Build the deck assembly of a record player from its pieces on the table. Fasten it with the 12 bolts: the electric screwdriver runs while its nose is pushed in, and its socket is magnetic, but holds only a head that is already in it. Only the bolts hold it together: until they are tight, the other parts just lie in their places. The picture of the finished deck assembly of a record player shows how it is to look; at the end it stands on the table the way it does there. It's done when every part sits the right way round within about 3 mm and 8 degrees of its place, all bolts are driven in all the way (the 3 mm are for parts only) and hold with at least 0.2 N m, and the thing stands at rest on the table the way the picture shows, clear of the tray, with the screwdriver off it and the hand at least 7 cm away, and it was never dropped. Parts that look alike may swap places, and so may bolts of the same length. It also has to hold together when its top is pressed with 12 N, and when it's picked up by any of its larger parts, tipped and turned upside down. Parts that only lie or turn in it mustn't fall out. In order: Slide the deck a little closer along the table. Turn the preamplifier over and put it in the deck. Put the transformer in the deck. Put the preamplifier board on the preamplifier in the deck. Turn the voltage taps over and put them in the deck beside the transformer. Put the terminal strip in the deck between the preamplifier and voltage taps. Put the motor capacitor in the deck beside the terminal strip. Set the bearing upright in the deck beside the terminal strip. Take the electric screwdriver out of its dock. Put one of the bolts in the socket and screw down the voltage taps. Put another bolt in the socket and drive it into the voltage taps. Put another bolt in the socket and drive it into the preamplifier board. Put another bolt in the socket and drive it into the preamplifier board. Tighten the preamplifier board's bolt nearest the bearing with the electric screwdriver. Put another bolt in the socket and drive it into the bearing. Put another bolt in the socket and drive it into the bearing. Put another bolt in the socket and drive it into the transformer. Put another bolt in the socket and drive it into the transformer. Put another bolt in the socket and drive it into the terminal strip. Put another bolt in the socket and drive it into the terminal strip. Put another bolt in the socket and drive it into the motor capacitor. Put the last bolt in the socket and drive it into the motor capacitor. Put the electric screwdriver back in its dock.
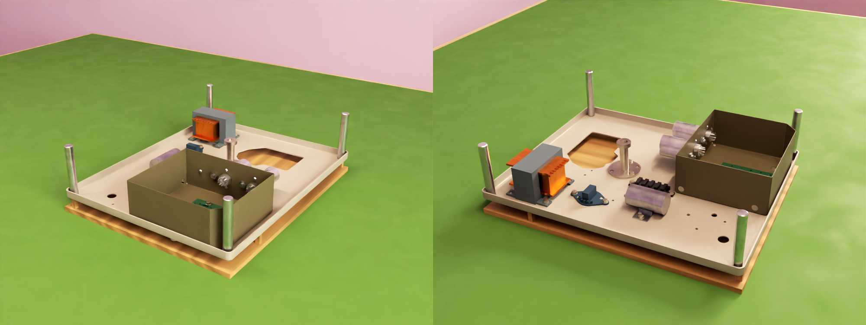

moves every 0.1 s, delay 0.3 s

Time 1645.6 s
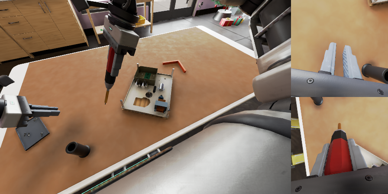C554 R485554313470594483451500587031e572508326 L408593295538585536583486446014e378538205 E475554

R548506499508500486500 L449518486483474507500e499496504
R538510499506500490500 L450519486483474507500
R530517499504500493500 L453519484483474507497
R524522499502500495500 L456519483483474507500
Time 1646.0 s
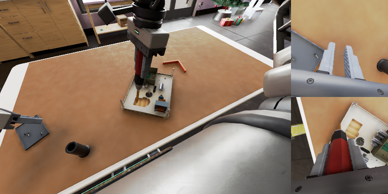C554 R504555313490599495451500587031e582504321 L389599290519595526597486480018e377536205 E475554

R515526498501500497500 L462519485486478506500
R506527499501500498500e501507502 L470520490489483505500
R501526500 L480522494493489503500
R500523500 L490522498496495502500
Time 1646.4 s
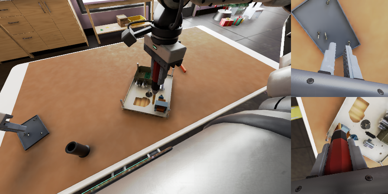C554 R515565312497600499450500587031e588508319 L370607284504600507598495519015e377538210 E475554

R500515500 L497515500
hold
hold
hold
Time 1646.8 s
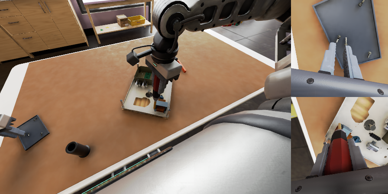C554 R515575312498600499450500587031e587511321 L365616282500600500596500529015e378541214 E475554

L500500500
L500500500500499500500
hold
L500500500500500500500
hold
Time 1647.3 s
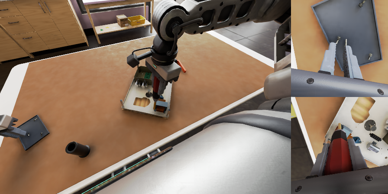C554 R515575312498600499451500587031e587511321 L365616282500600500595500530015e378541214 E475554

hold
hold
hold
hold
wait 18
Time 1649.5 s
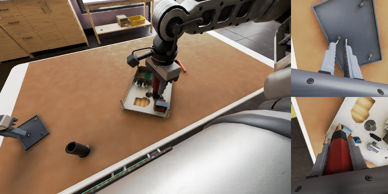C554 R515575312498600499451500587031e587511321 L365616282500600500596500529015e378541214 E475554

hold
hold
hold
hold
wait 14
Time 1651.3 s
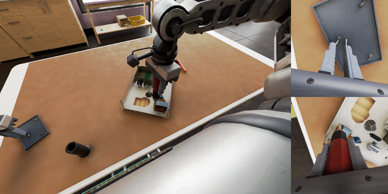C554 R515575312498600499451500587031e587511321 L365616282500600500596500529015e378541214 E475554

hold
hold
hold
hold
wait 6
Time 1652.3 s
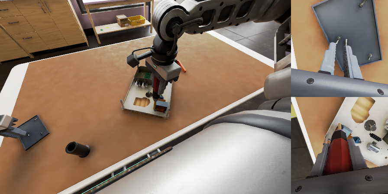C554 R515575312498600499451500587031e587511321 L365616282500600500596500529015e378541214 E475554

hold
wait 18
R501500500 L499501501500500500493
R502502500 L496502503
R504503501 L494504505500500500493
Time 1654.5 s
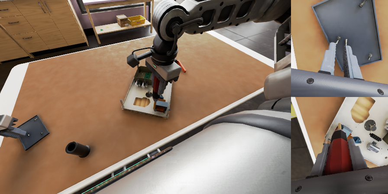C554 R515575312498600499451500587031e587511321 L365616282500600500596500529015e378541214 E475554

R505504502 L493505505
R504503502 L494505504
R502502501 L496505503
R501501500 L498505501
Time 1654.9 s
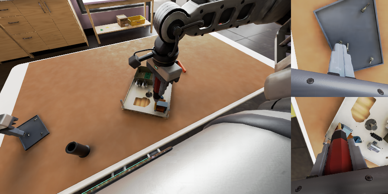C554 R517577313498600499451500587031e588513320 L362618284500600500596500530000e378542217 E475554

R500501500 L500504500
R500502500
R500504500 L498501502
R500506500 L497501503
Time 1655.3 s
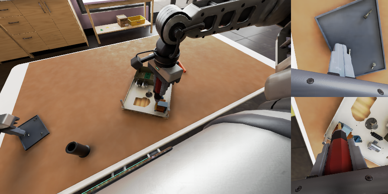C554 R517577313498600499451500587031e589513320 L362619285500600500596500529000e378543218 E475554

L496501505
L496501505
L496501504
L497502503
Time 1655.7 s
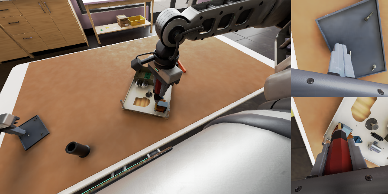C554 R517579313498600499451500587031e589514320 L360619286500600500596500530000e379543220 E475554

L498501502
L499499500
L499495500
L499492499
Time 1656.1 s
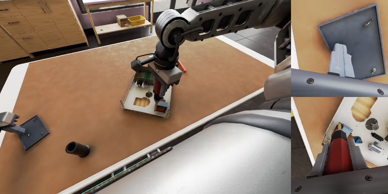C554 R517579313498600499451499587031e589514320 L359619287500600500596500530000e379544222 E475554

L500494500
hold
hold
hold
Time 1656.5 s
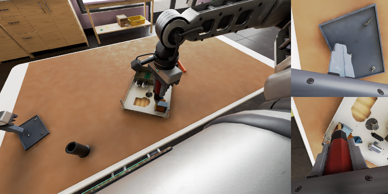C554 R517579313498600499451500587031e589514320 L359617287500600500596500530000e379543221 E475554

R501499500
hold
hold
hold
hold
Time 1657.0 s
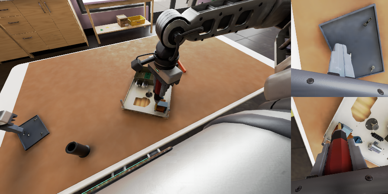C554 R517579313498600499451499587031e589514320 L359617287500600500596500530000e379543221 E475554

R500499500499500499500
hold
R500500499500500499500 L500499499500502500514
R501504499 L503498497500512500509
R501507500 L505497494500522500513
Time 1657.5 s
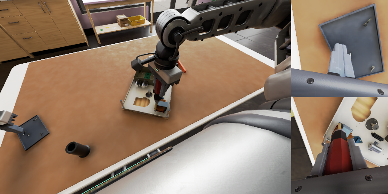C554 R517579313498600499451500587031e589514320 L359617287500600500596500530000e379543221 E475554

R501508500 L506497494500525500500
R501507500 L506498494500522500500
L504499497500513500500
R501506501
